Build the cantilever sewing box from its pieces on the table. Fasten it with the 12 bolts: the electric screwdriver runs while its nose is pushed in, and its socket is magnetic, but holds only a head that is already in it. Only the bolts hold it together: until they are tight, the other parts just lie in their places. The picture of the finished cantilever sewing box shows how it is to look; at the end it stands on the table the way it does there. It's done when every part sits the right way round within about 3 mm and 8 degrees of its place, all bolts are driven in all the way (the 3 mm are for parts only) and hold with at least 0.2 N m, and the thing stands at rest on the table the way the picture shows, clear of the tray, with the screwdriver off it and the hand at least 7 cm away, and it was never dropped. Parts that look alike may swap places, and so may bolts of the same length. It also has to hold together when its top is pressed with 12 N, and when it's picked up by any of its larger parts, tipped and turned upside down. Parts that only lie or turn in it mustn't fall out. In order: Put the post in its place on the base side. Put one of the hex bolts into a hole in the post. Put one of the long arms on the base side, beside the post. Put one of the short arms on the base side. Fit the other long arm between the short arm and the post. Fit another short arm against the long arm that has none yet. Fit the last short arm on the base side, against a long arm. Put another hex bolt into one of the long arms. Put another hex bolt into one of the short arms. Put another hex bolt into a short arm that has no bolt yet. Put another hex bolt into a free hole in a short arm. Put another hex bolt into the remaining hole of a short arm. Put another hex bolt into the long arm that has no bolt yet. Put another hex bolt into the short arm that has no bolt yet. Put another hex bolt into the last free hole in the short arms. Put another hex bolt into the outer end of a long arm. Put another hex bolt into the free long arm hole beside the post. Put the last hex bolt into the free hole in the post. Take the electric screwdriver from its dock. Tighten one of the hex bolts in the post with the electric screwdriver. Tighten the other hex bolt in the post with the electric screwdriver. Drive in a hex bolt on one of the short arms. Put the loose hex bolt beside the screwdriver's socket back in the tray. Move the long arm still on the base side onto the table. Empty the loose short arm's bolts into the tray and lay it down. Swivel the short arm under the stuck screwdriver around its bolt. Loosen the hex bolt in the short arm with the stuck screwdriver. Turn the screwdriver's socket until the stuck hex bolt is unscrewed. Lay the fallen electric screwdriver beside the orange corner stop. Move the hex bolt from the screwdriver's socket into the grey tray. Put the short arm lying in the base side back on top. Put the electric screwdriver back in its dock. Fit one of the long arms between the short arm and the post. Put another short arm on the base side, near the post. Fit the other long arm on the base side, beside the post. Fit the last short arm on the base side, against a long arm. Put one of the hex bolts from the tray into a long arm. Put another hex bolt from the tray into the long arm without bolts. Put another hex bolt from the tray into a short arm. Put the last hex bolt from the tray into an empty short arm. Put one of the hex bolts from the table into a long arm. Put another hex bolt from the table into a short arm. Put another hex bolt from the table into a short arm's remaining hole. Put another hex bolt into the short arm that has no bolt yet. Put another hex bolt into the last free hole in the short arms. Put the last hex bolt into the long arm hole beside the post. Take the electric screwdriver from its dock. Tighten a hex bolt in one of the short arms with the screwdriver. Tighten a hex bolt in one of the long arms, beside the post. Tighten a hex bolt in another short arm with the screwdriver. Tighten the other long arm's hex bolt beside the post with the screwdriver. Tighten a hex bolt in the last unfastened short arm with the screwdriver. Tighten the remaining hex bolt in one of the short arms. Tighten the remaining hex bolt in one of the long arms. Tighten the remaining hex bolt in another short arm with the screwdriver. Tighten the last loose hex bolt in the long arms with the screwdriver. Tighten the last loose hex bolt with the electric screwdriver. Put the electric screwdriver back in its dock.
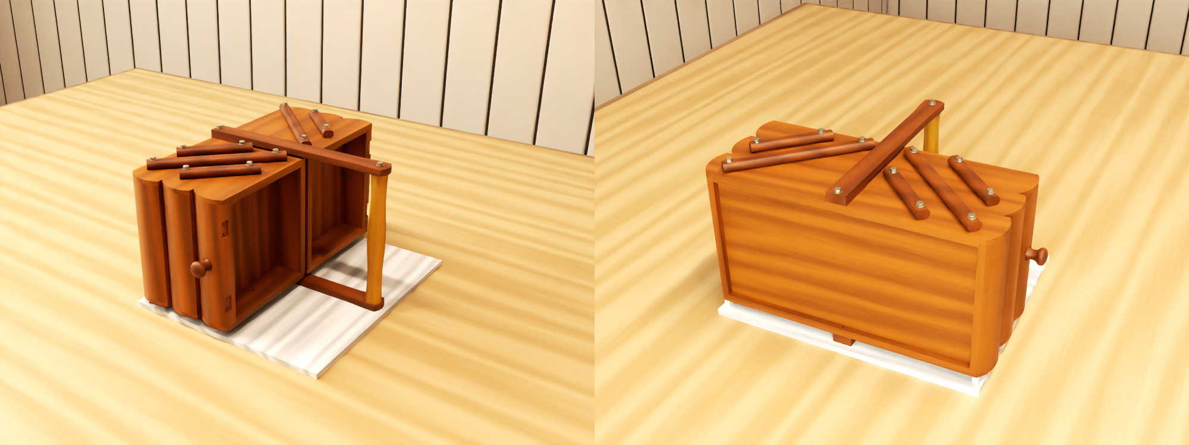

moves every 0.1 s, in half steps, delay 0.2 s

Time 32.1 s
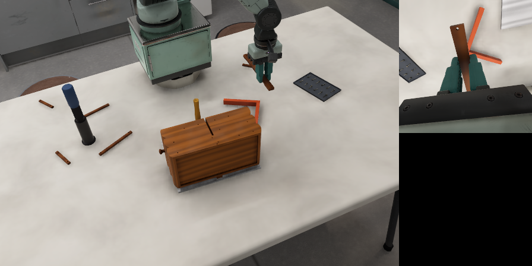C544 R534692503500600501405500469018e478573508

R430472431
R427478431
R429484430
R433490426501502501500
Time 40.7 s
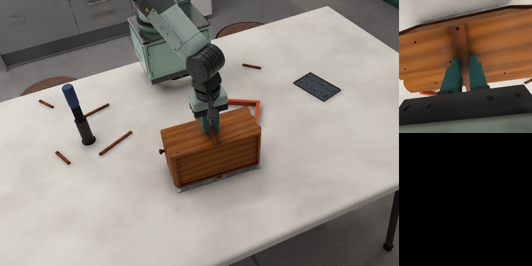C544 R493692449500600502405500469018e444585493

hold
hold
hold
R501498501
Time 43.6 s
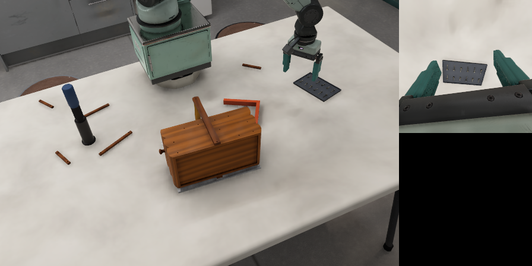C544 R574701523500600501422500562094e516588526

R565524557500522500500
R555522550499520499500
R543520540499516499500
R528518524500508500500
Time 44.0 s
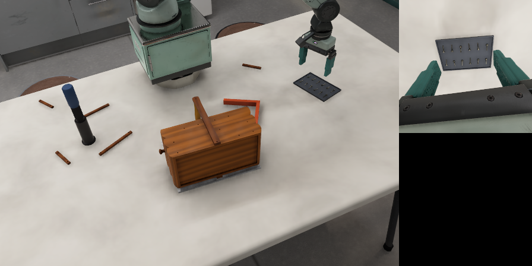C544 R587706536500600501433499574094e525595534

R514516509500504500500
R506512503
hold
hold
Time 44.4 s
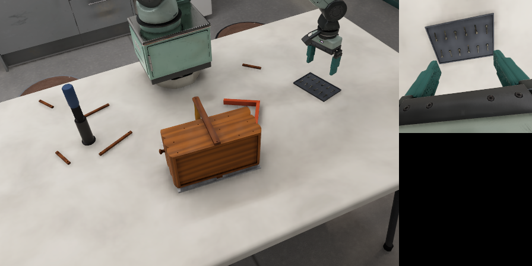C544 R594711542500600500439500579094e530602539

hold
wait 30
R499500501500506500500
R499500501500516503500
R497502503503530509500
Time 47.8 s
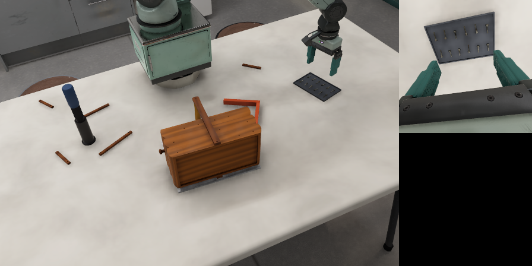C544 R594711542500600500439500580094e530601539

R494506503504546513500
R491506505504556516460
R490506507505560520460
R491506508508564523460
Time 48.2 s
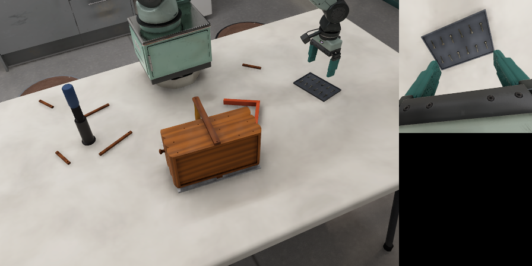C544 R593711542493600503464495593094e532605541

R491506508510564526460
R491504508512562524467
R490504510512560524500
R493504510513560526500
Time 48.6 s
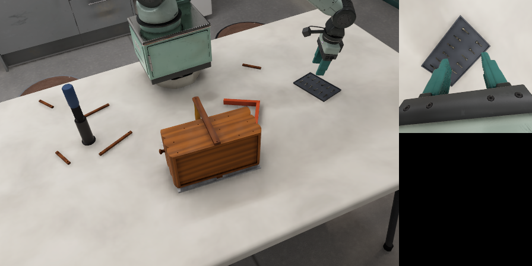C544 R591712544479597516513487598040e534613540

R493506510516560526500
R494506508516560526500
R497502511518560525500
R497502511518562522500
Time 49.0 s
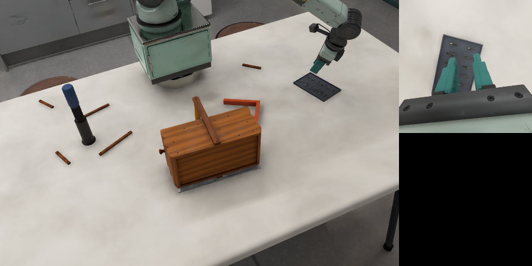C544 R589714546473589537558485580028e535623536

R498502510519562520500
R501502510518562519500
R501504510519562518500
R503502509519562515500
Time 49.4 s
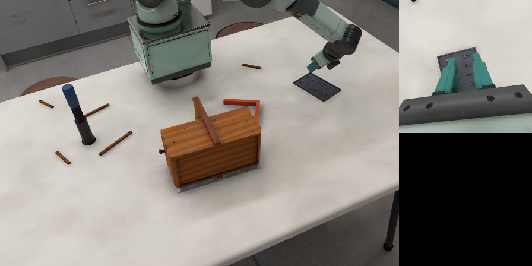C544 R589714548481578560590489542028e532625529

R504502504517566512500
R504502504517566509500
R504504502517566506500
R507504502513566502500
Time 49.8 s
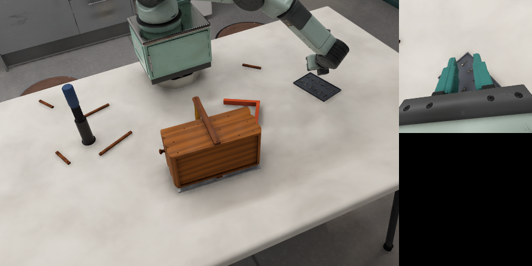C544 R590715550506568573600498493028e525620519

R508504500510566499500e443484439
R507504496509566497500
R506506495506564495500
R502510496502558493500
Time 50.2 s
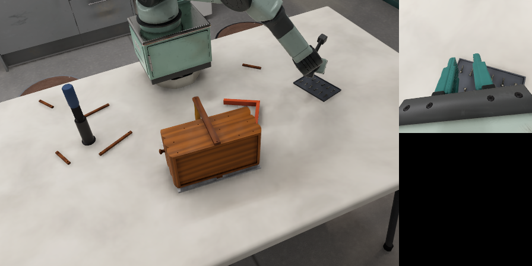C544 R591716550542562567584502446028e513617505

R500514497500546494500
R502514493500532494500e397660443
R503518492499516496500
R503520497
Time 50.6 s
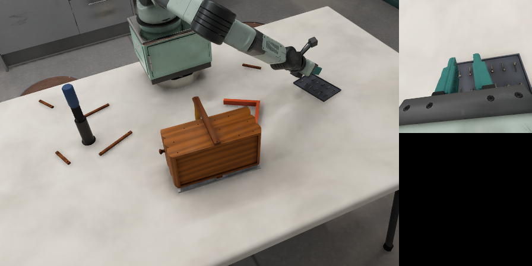C544 R591718550566558547556502417028e491644488

R500512500
hold
hold
hold
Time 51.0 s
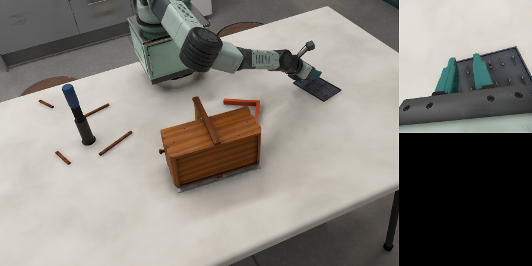C544 R592721549569558543553500415028e489649488

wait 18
R500502500500500500485
R500510500
R500516500
R500518500
R500516500
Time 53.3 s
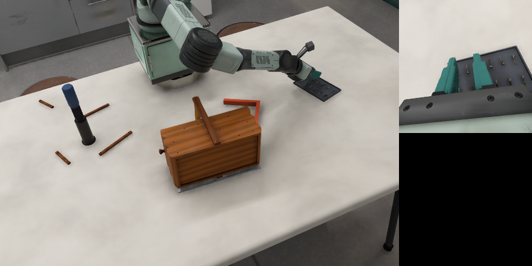C544 R592723549569558543553500415019e489650488

R500512500
R500510500
R500510500
hold
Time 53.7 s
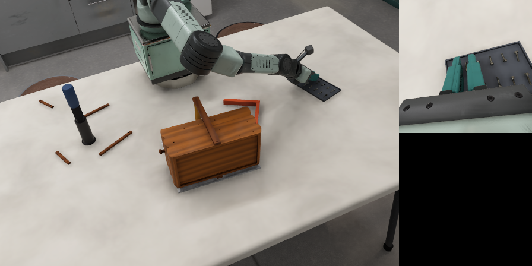C544 R592726549569558543553500415013e489653488

R500504500
hold
hold
hold
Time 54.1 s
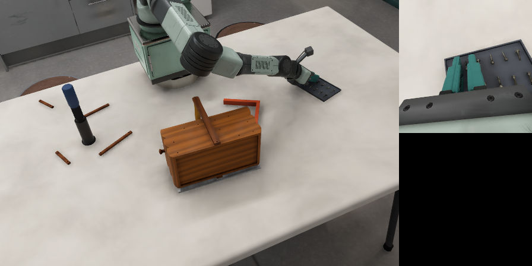C544 R592726549569557544553500415013e489653488

Re506490500
hold
hold
hold
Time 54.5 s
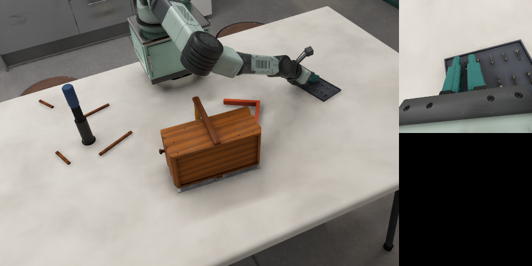C544 R592726549569557544553500415013e489653489

hold
hold
R499504501500500500487
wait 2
R499504499
hold
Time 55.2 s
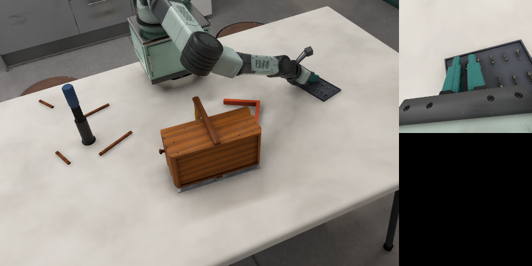C544 R592726549570557544553500415007e489653488

hold
hold
hold
hold
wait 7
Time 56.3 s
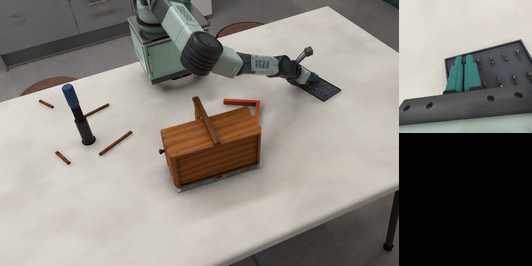C544 R592726549570557544553500415006e489653488

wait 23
R499498499
R497484497500500503500
R492466488506504503500
R473458465517516506500
R455456440527526511500
R447456426532530514500
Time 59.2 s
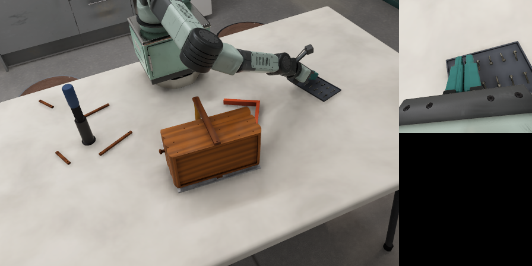C544 R590722547570557544551504414006e485648486

R447458420532528517500
R451458415529528517500
R456460415528526518500
R459460412526524519500
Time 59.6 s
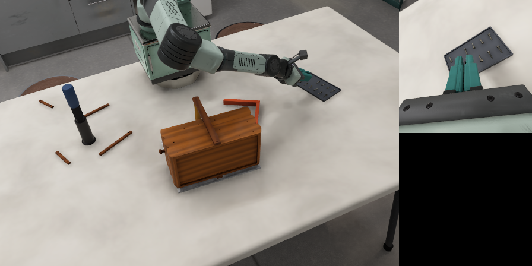C544 R579712531573555540529529409006e471633480

R459458412522522518500
R455460414519520518500
R450464418518518519500
R446464416516518520500
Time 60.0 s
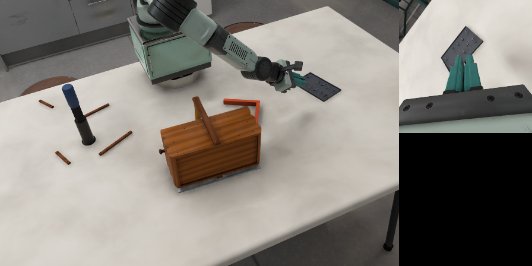C544 R569703511572558537507548412006e474605486

R445466420513518523500
R439464423512518524500
R436466426512516524500
R432468430512516527500
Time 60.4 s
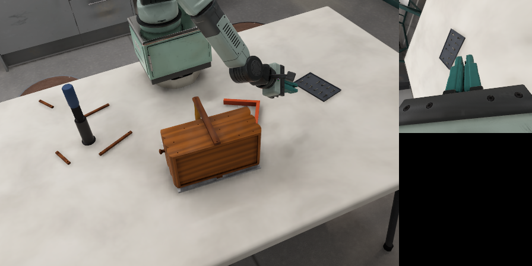C544 R558695493568565535486557419006e476589495

R427466431510516529500
R426466432509516530500
R420468432509518536500
R420472435509518538500
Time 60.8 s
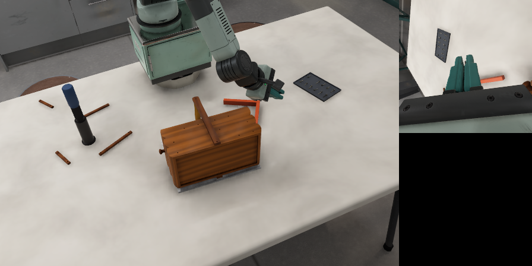C544 R542687477558575532465558427006e476580501

R420478432509518541500
R423486429508520544500
R422492425510524548500
R425498422511524553500
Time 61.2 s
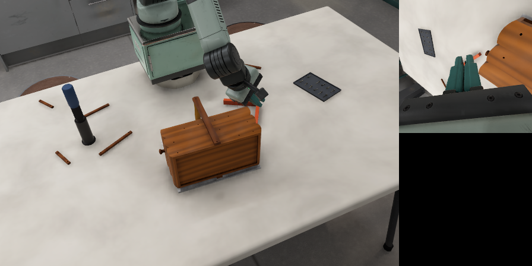C544 R525681462538587531439549437006e480579503

R425504420511526556500
R426506424510528554500
R433506431508526550500
R449508446507520543500
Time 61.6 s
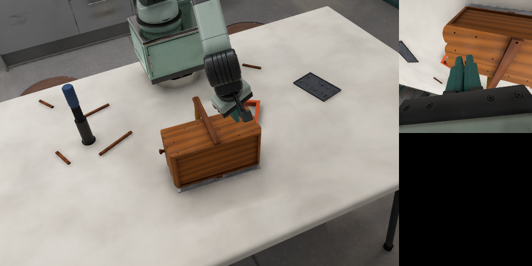C544 R508680445508594533414523455006e487593497

R462512459506518533500e505594465
R480518478504510519500
R493524493e509540492
R501520499500500500500
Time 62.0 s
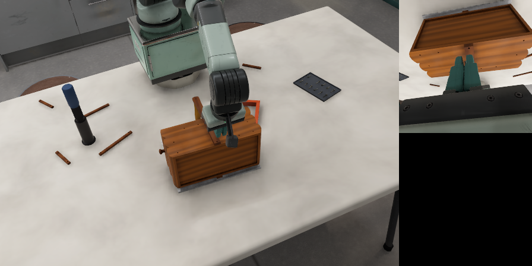C544 R497681434486592537405498470006e488611489

hold
R500502500
hold
hold
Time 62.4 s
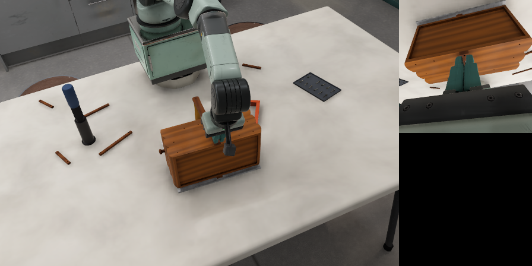C544 R497683433486591538405497470006e489613489

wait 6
R500504500
R500508500501500501500
R500510500
R500510500500500503500
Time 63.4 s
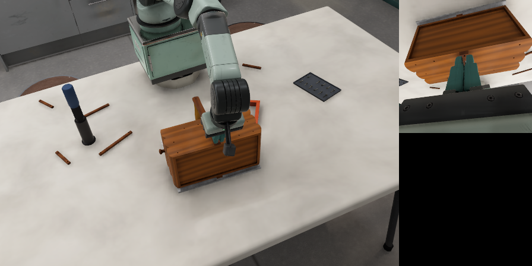C544 R497684433486591538405497470006e489614489

R500510500500500503500
R500508500
R500506500
R500504500
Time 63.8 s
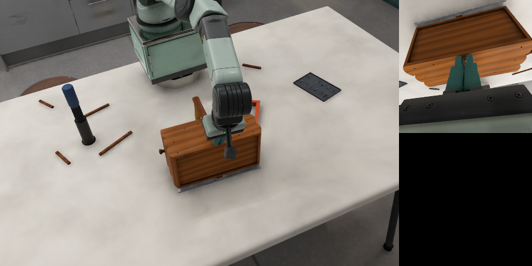C544 R497686433484591538405496470006e489616489

R500504500
R500504500
R500506500
R500506500
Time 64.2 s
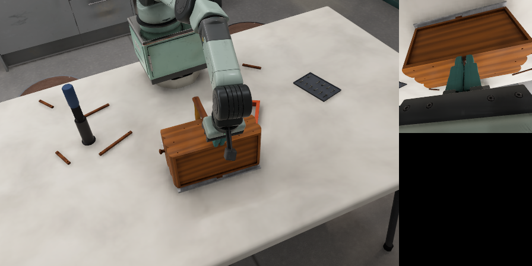C544 R497687433484591538405496470006e489617489

R500504500
R500504500
R500504500
R500504500
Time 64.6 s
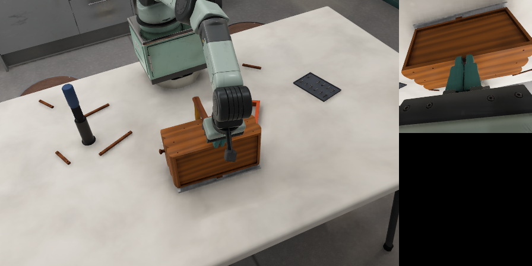C544 R497688433484591538405496470006e489617489

R500504500
R500504500
R500504500
R500504500
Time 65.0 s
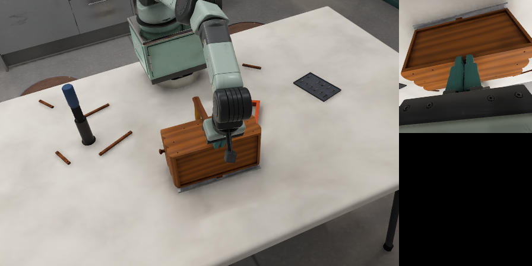C544 R497689433484591538405496470006e489618489

R500506500
R500508500
R500500500500500500500
hold
hold
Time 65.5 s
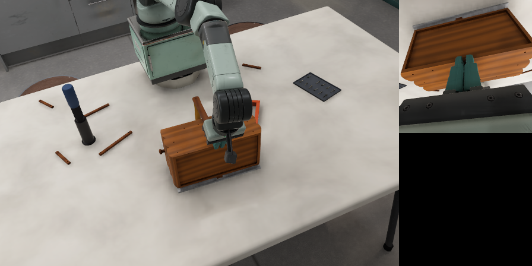C544 R497689434484591539405496470006e489618488

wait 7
R499500499500500497500
R499502499499500496500
hold
hold
